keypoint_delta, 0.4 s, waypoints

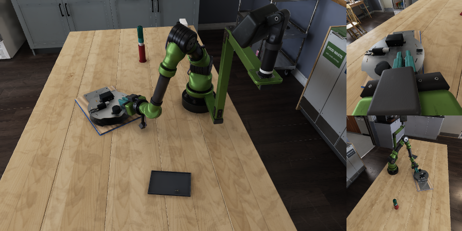R -232 691 898, -69 29 66, 69 0 72, 11. Camera 765, 0 65 76, 100 0 0

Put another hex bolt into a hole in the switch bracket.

R501504499506492510491493494
